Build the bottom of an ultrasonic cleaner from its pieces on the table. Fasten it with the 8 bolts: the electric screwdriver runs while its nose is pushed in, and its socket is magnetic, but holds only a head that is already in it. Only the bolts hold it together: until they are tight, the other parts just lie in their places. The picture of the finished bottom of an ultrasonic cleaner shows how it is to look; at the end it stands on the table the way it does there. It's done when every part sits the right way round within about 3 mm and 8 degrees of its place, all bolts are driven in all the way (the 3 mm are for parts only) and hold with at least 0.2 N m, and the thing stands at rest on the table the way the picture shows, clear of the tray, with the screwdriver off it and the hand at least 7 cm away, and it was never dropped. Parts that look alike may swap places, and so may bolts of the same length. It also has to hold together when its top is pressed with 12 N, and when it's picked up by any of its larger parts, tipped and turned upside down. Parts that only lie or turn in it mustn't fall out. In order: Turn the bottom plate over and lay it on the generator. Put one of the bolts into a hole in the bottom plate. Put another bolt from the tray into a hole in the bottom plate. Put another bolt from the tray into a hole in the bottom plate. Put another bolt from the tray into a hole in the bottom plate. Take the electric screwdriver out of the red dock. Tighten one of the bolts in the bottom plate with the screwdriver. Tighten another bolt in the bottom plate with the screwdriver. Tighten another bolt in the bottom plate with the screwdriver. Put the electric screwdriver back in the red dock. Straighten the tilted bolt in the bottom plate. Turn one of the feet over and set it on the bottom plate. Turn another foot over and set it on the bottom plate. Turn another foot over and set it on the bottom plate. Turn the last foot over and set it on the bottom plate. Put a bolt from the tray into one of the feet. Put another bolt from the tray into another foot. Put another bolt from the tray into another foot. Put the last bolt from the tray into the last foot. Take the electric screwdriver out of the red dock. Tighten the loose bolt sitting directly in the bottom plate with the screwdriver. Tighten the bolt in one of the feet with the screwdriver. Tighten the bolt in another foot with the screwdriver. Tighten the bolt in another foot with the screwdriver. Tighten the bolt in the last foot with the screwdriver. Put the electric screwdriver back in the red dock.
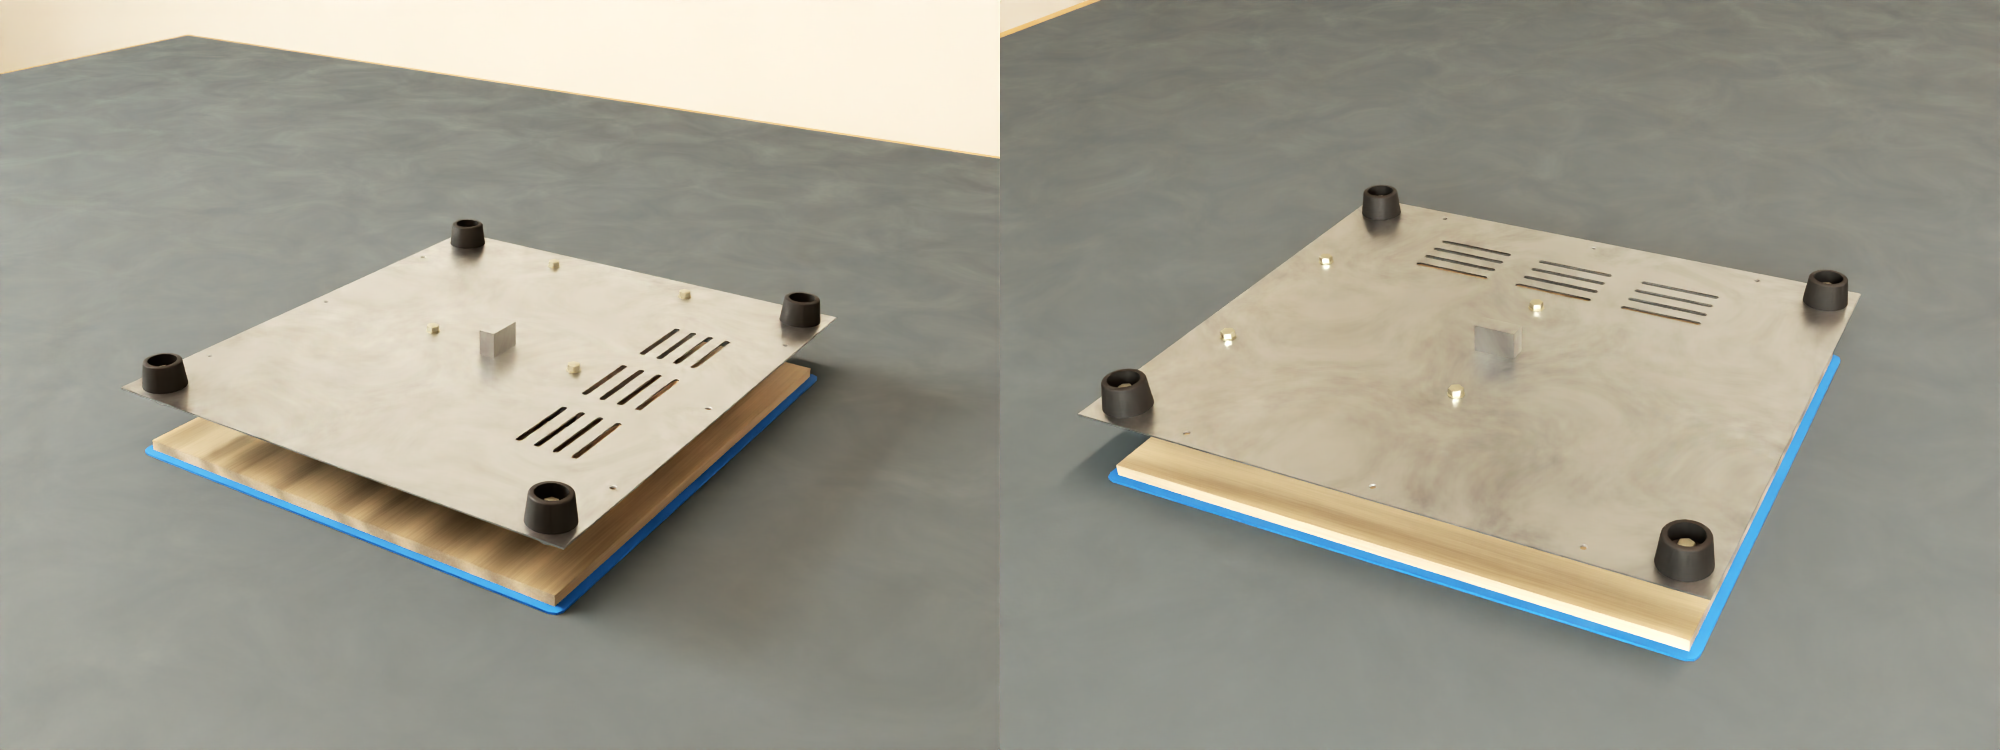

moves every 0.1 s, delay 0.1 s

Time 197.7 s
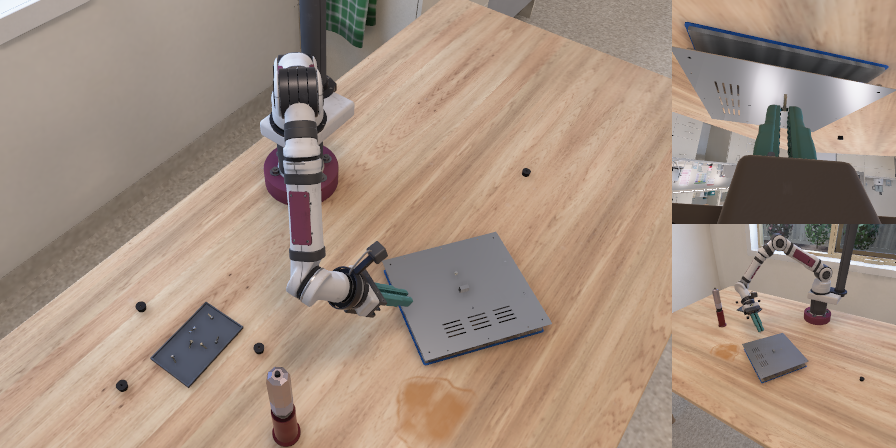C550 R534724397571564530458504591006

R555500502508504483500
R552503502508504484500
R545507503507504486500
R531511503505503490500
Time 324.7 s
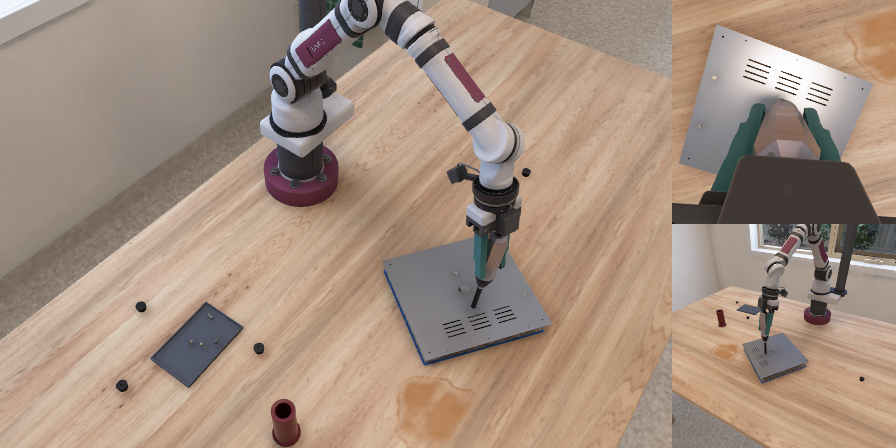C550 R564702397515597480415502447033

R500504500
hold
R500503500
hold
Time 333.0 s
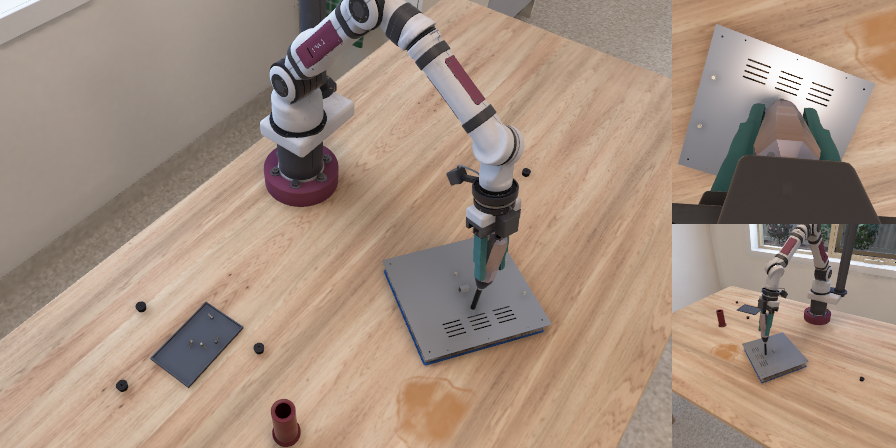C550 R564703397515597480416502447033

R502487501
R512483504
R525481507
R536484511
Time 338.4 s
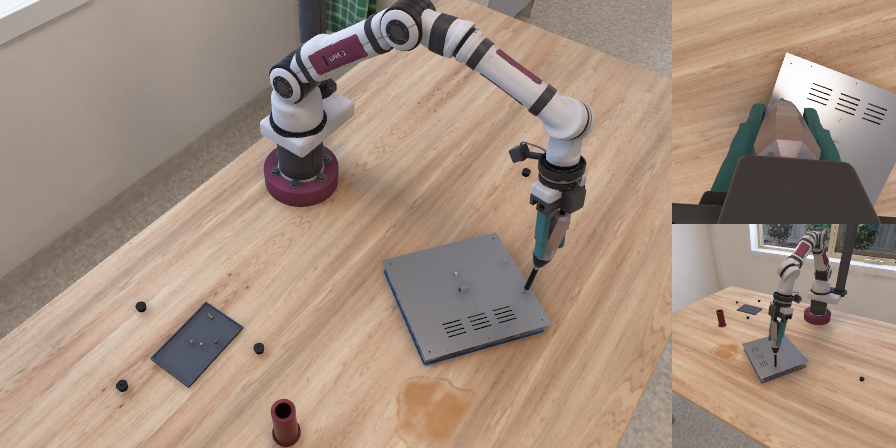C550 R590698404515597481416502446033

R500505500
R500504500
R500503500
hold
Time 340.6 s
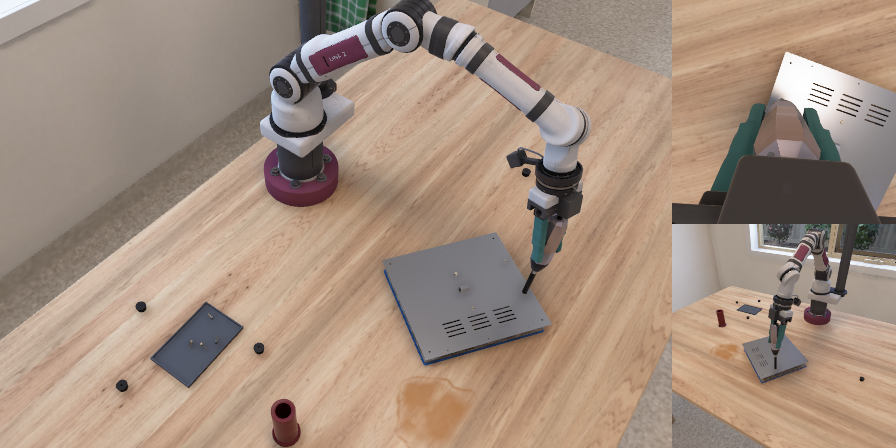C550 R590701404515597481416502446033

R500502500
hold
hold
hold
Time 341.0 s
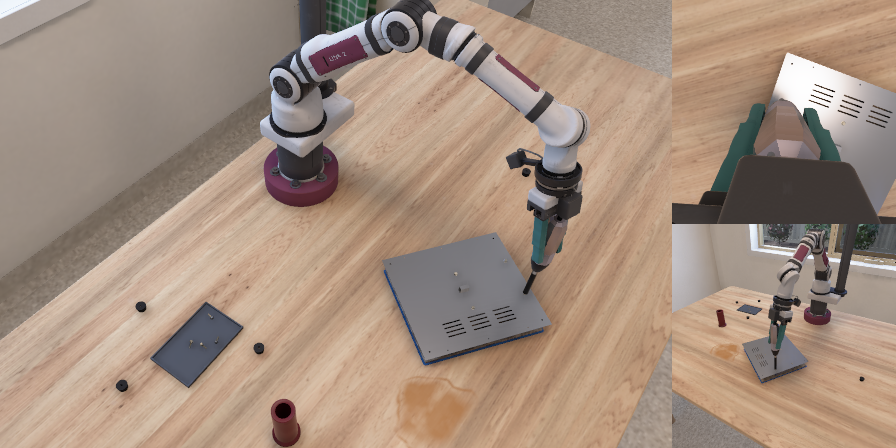C550 R590701404515597481416503447033

hold
hold
hold
R499500500
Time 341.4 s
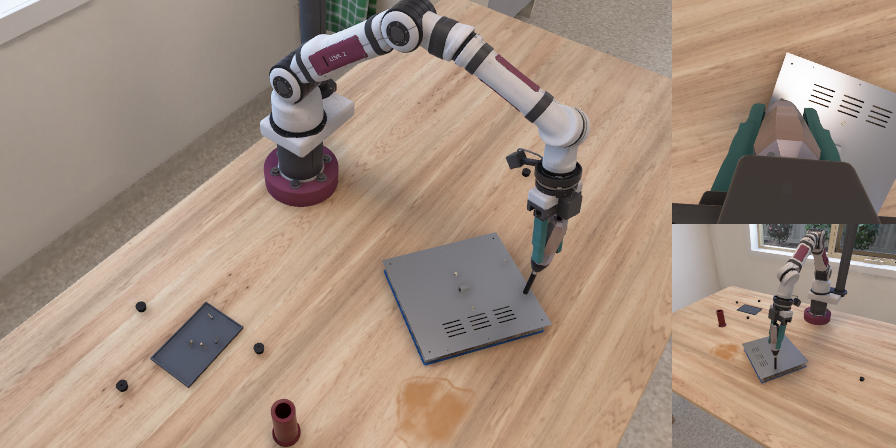C550 R590701404516597481416503446033

hold
hold
R500500500
hold
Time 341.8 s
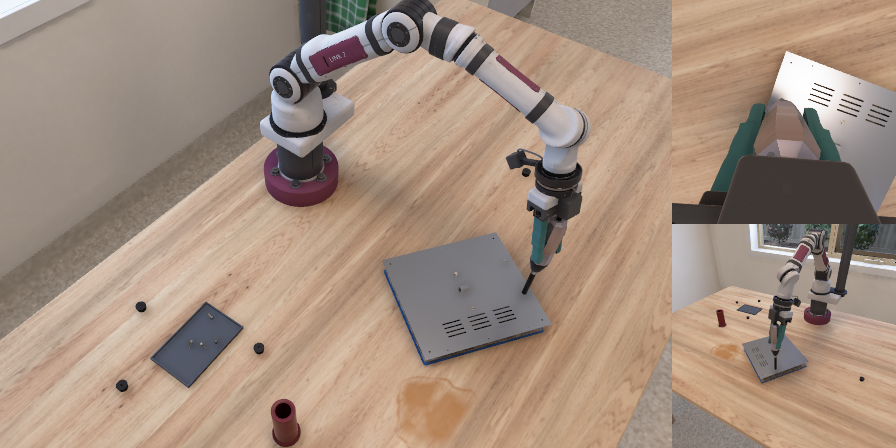C550 R590701404515597481416502446033

hold
R500499500
hold
hold
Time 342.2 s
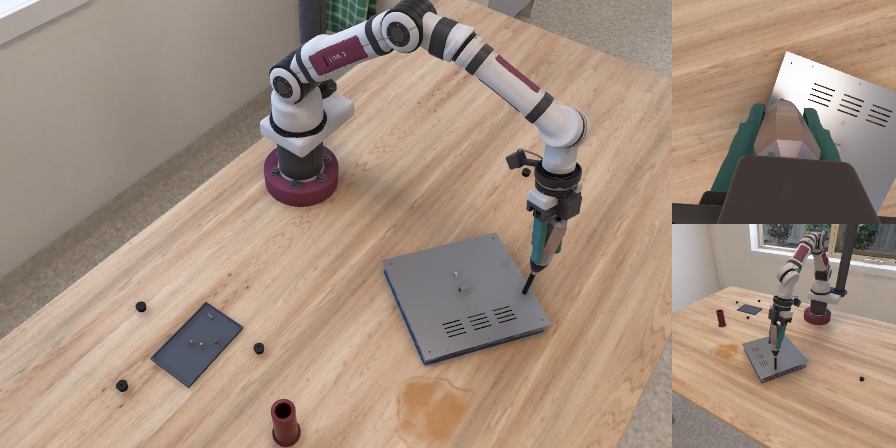C550 R590701404515597481416502447033

hold
hold
R500500501
R501501501
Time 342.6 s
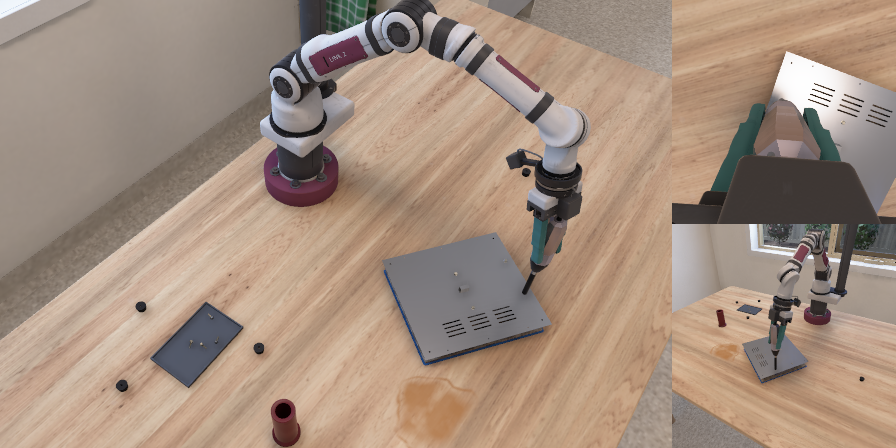C550 R590701404515597481416502446033

hold
R500502500
R500501500
R500501500
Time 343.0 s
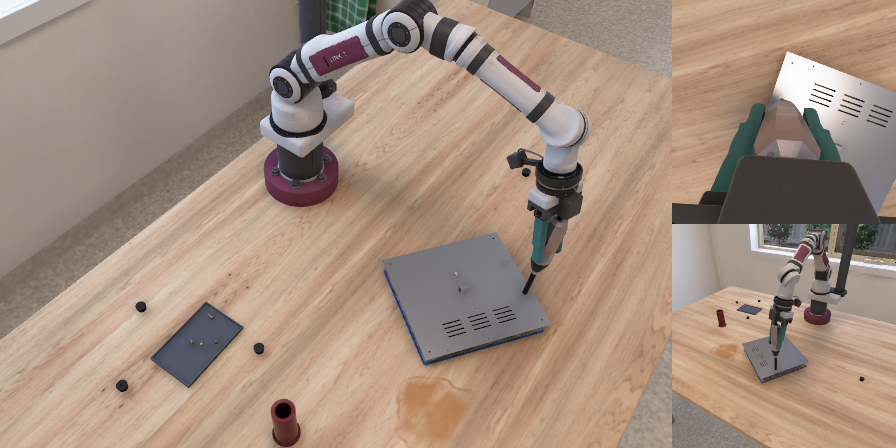C550 R590702405515597480416502446033

hold
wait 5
R500503500
R500504500
hold
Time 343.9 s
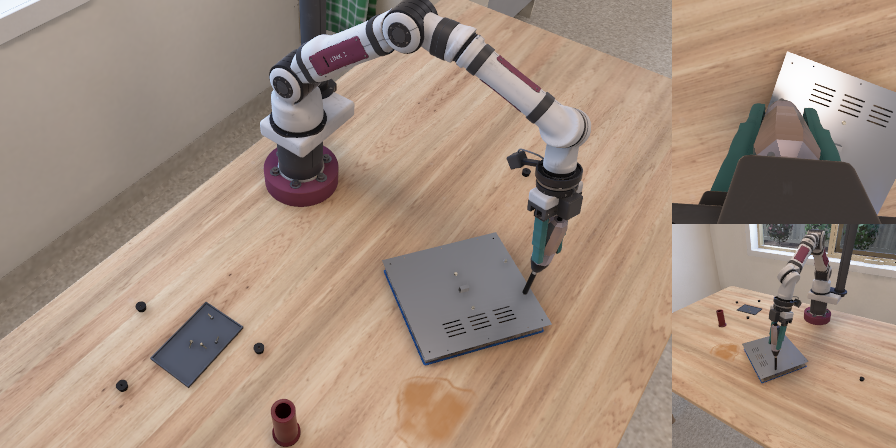C550 R590702405515597480416502446033

R500503500
R500504500
hold
R500504500
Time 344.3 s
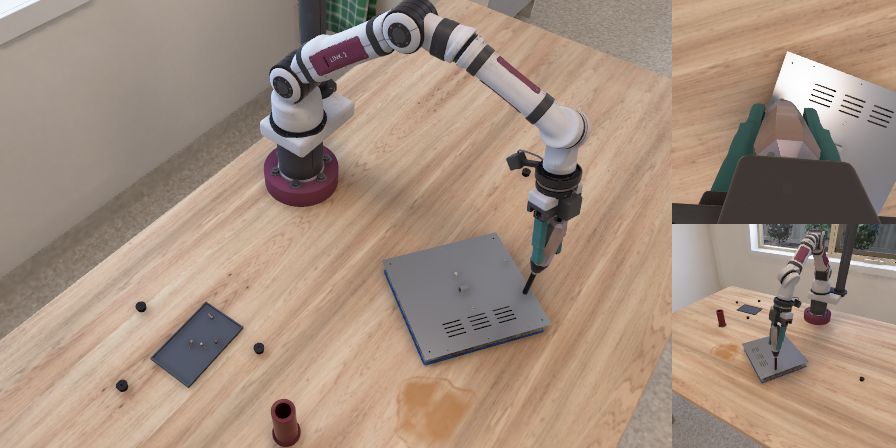C550 R590702405515597480416502446033

hold
R500504500
R500504500
hold
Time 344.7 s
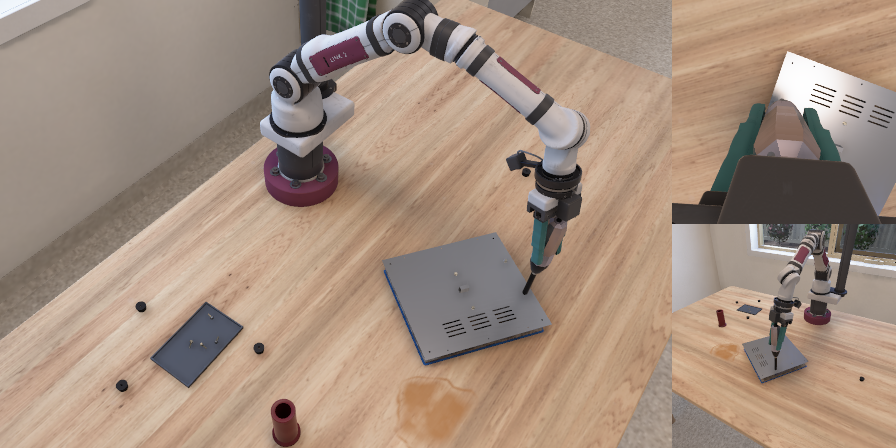C550 R590703405515597480416502446033

R500504500
hold
R500504500
hold
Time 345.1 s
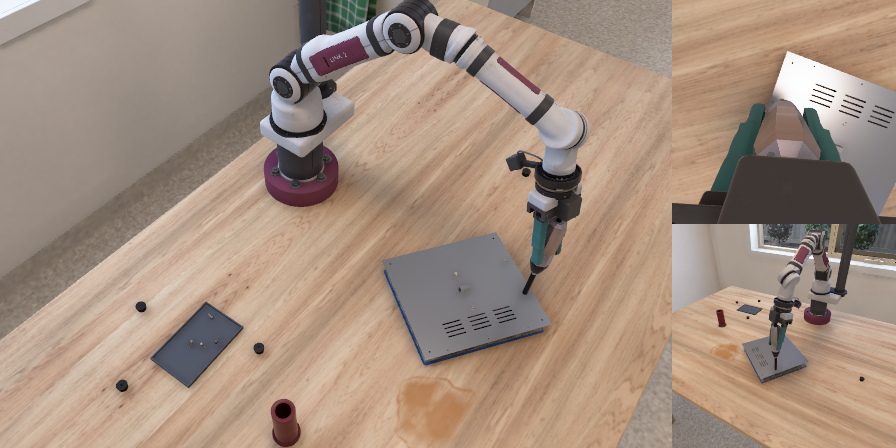C550 R590703405515597480416502446033

R500505500
hold
R500504500
hold
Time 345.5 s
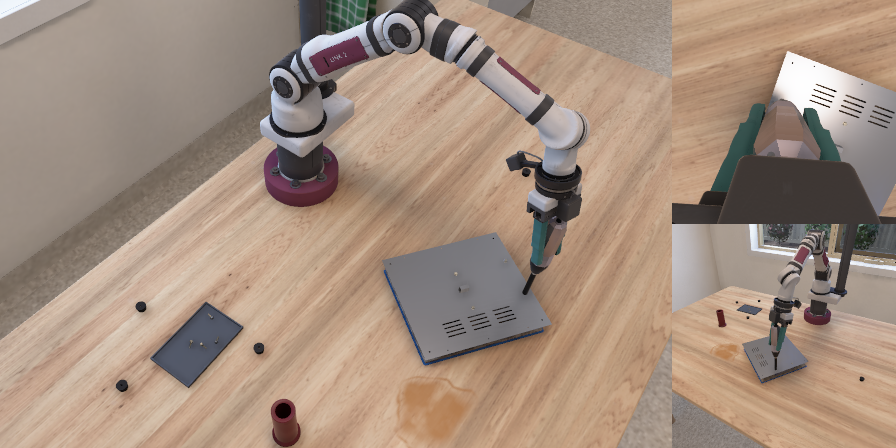C550 R590703405515597480416502446033

hold
R500504500
hold
hold
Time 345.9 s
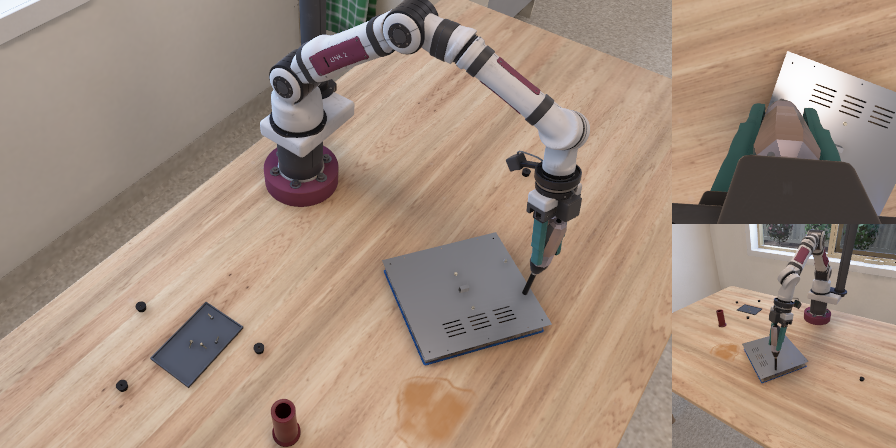C550 R590703405515597480416502446033

R500504500
hold
R500504500
hold
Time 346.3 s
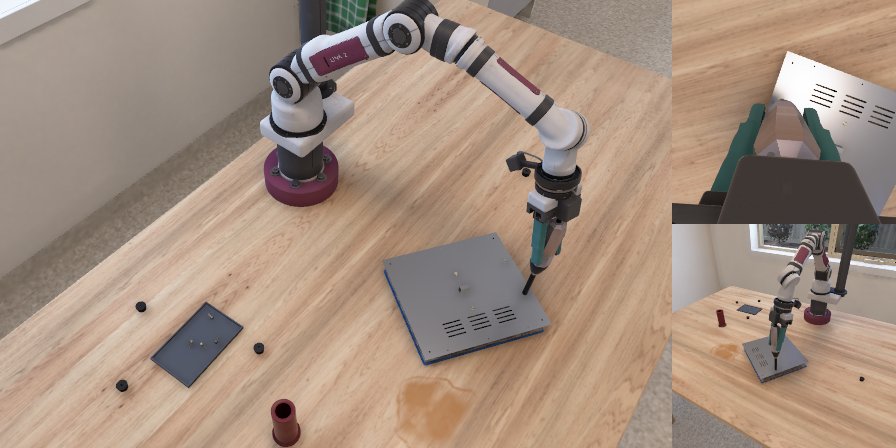C550 R590703405515597480416502446033

R500504500
R500505500
hold
R500504500
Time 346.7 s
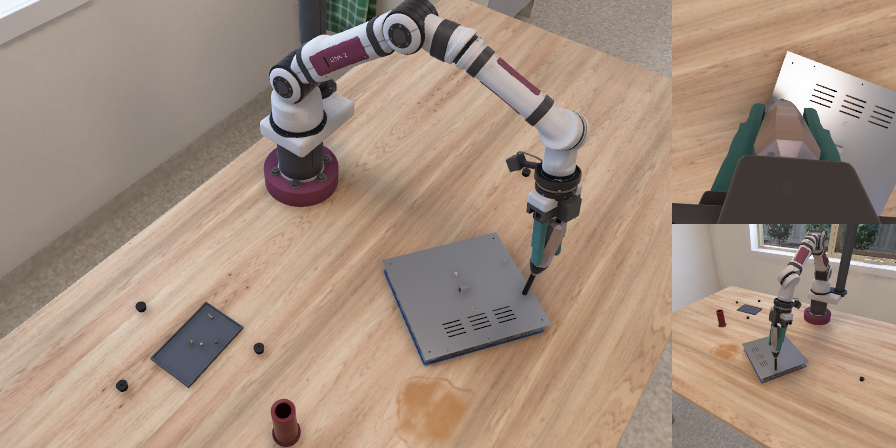C550 R590703405515597480416502446033

hold
hold
R500505500
hold
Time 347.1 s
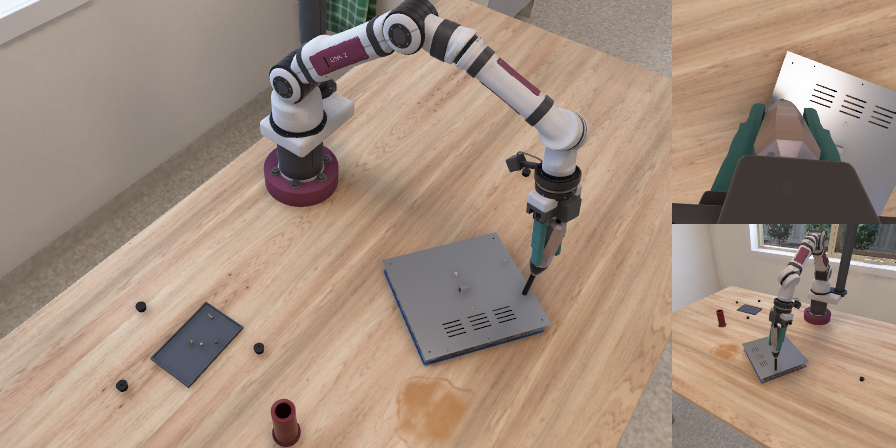C550 R590703405515597480416502446033

hold
R500504500500500500500
hold
hold
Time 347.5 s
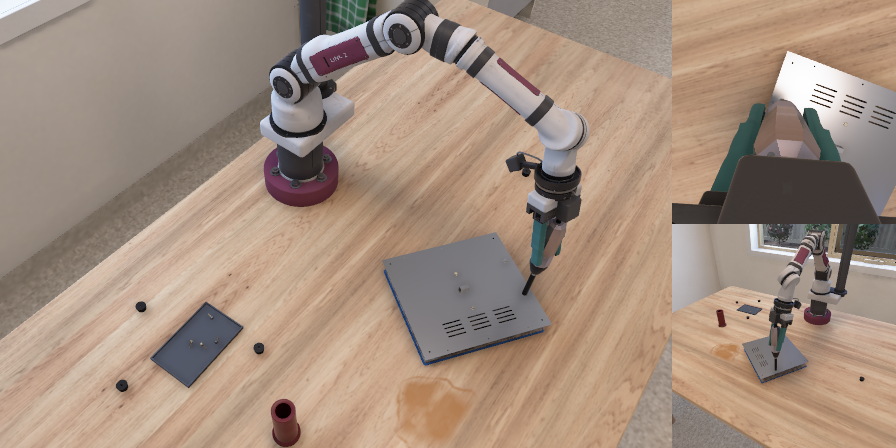C550 R590703405515597480416502446033

R500504500
hold
R500505500
hold
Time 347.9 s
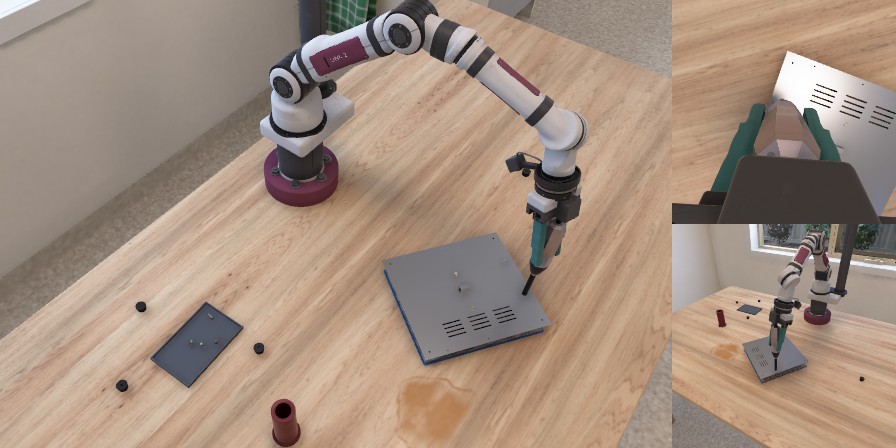C550 R590704405515597480416502446033

hold
R500504500
hold
hold
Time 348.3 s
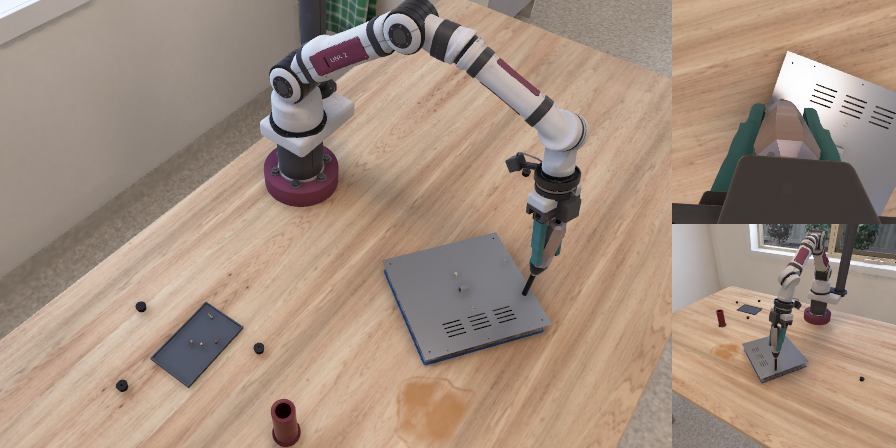C550 R590704405515597480416502446033

hold
hold
R500505500
hold
hold
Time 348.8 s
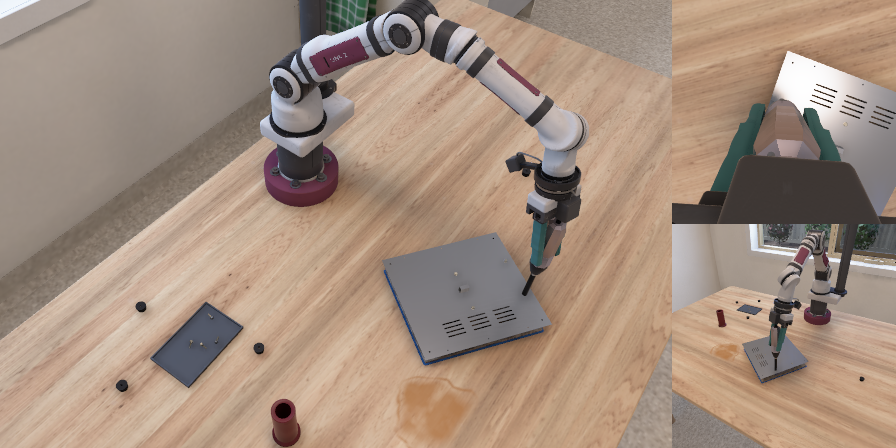C550 R590704405515597480416502446033

hold
hold
hold
hold
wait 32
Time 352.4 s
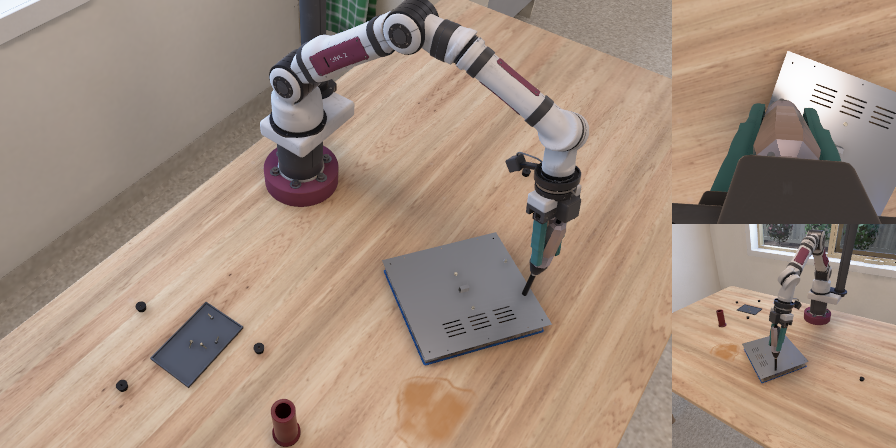C550 R590704405515597480416502446033

hold
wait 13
R499500500
R499492500
R496485507
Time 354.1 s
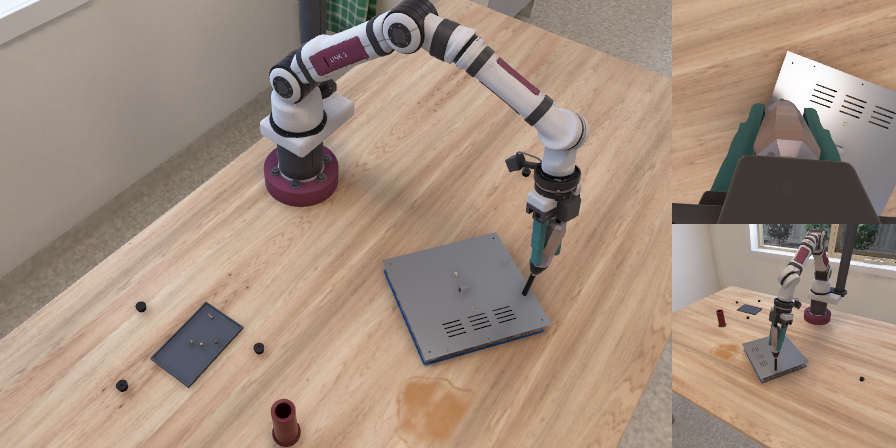C550 R590703405515597480416502446033

R492479521
R490479533
R489483537
R490489534
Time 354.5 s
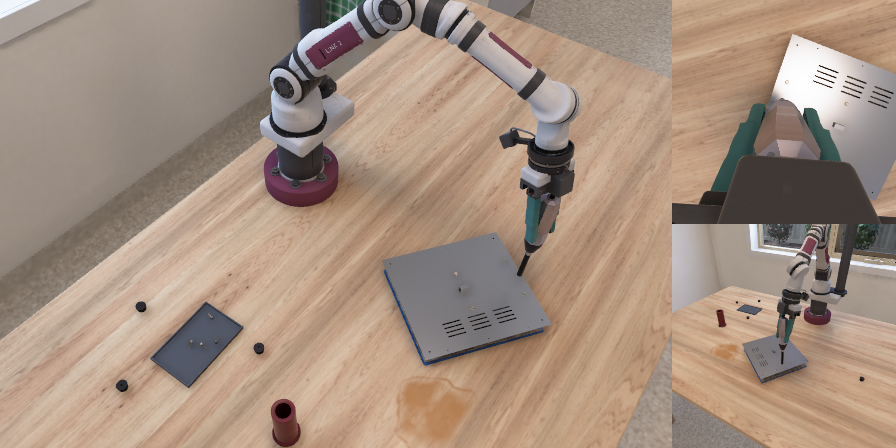C550 R587696414515597480416502446033

R493494526
R495498516
hold
hold
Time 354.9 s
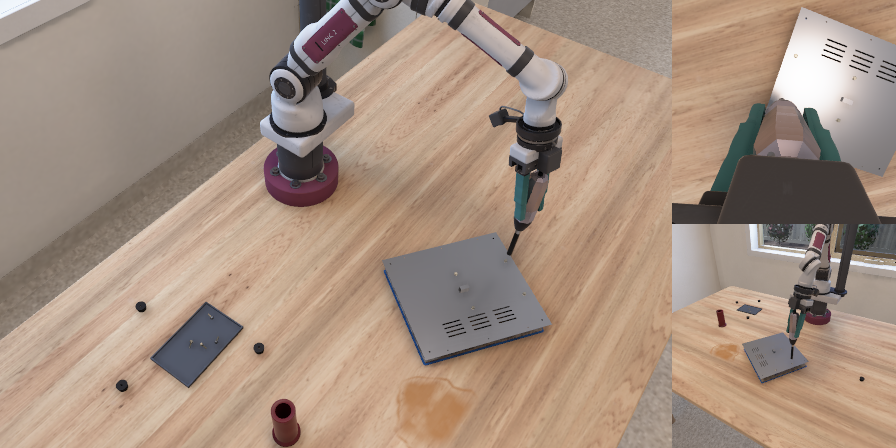C550 R584694423515597480416502446033

hold
hold
R500499501
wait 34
R500500500
R500503500
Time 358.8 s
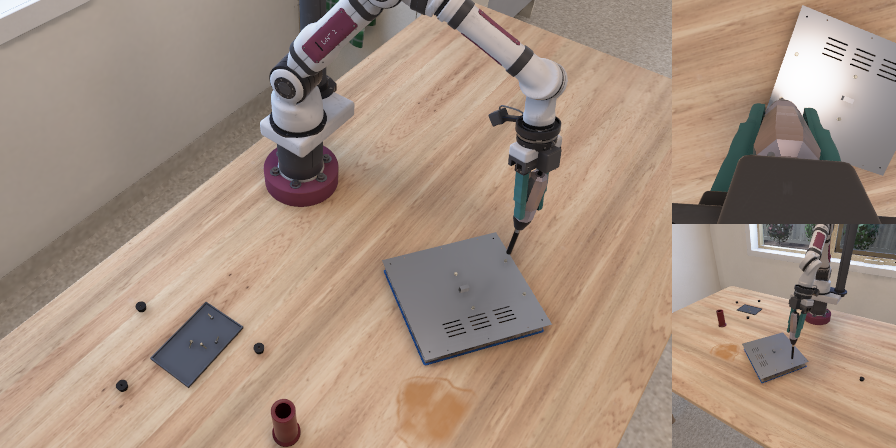C550 R584694423515597480416502446033

R501506500
R500506500
R500506500
R500505500
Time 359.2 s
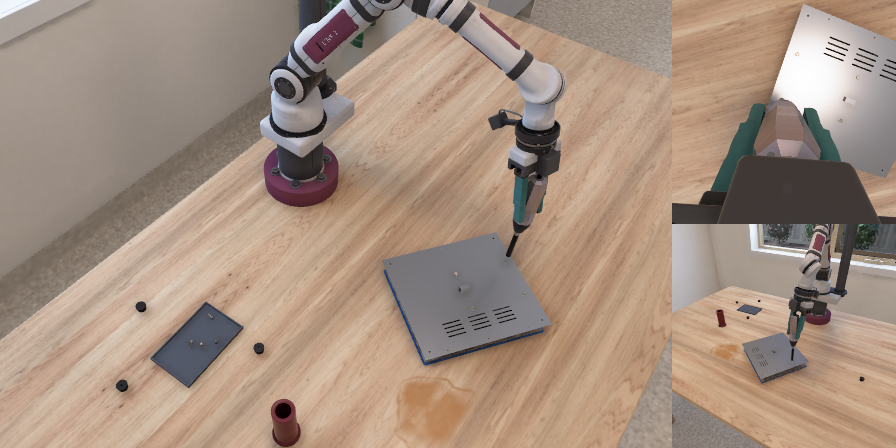C550 R584697423515597480416502446033

R500505501
R500505501
hold
R500501500
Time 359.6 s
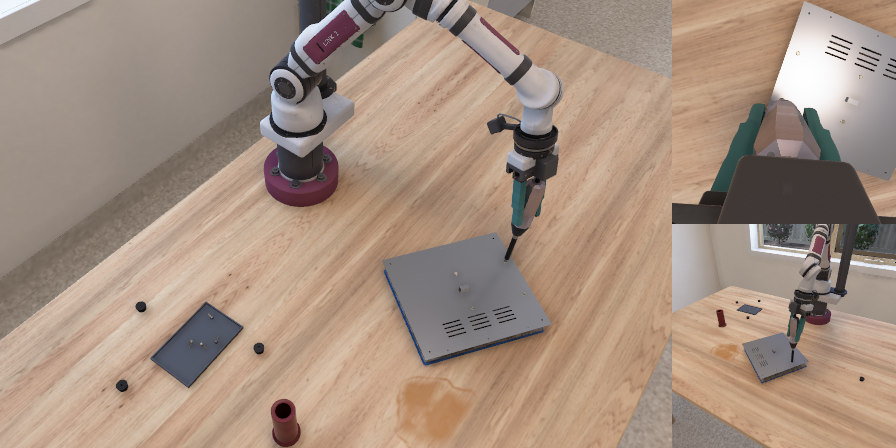C550 R584699423515597480416502446033

hold
hold
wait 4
R500500500
hold
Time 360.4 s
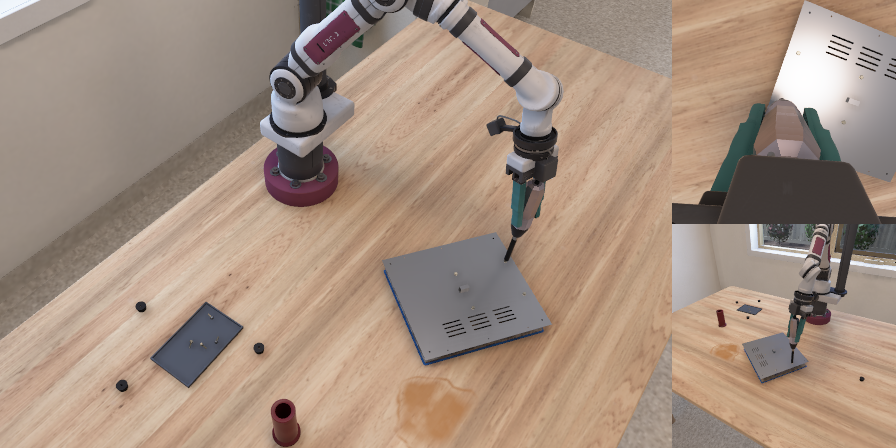C550 R585700423515597480416502446033

R500501500
hold
R500500500
R500500500
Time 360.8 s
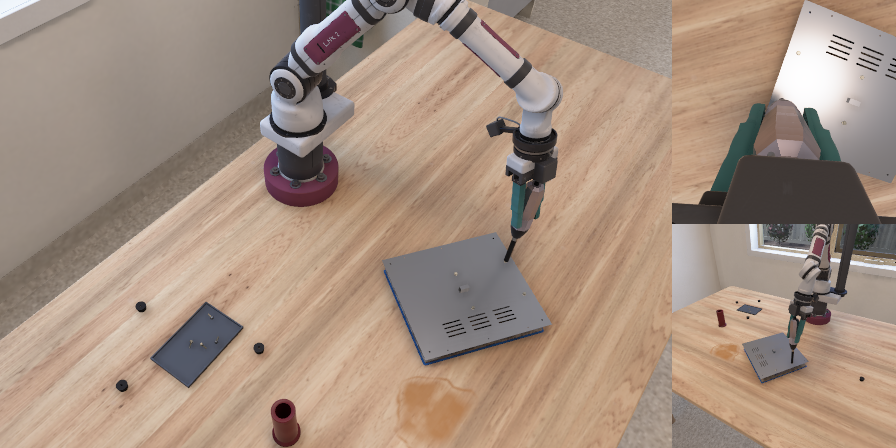C550 R585701423515597480416502446033

R500501500
hold
R499501500
hold
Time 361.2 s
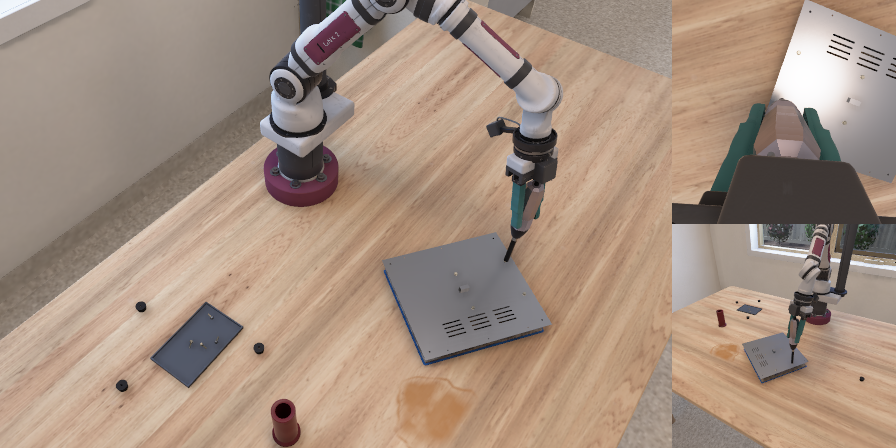C550 R585701423515597481416502446033

R500500500
hold
hold
hold
